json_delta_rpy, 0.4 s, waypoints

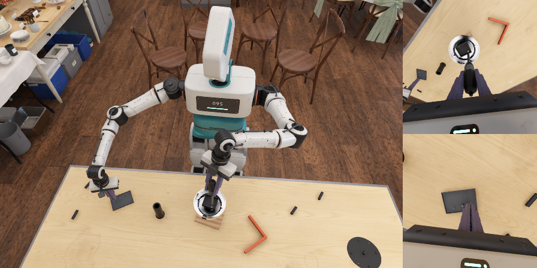R 506 -508 804, 0 0 -100, 30 -95 0, 2. L 537 21 1096, 27 -14 -95, 48 88 0, 30. Base. Camera 1000 79 2026, -62 -12 -77, -15 99 -3

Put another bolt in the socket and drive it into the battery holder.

{"right": {"position": {"x": -28.5, "y": 116.8, "z": 32.1}, "rotation": {"roll": 18.5, "pitch": -5.3, "yaw": 16.1}, "grip": 0.04}, "left": {"position": {"x": -0.3, "y": 0.0, "z": 1.0}, "grip": 0.00}}
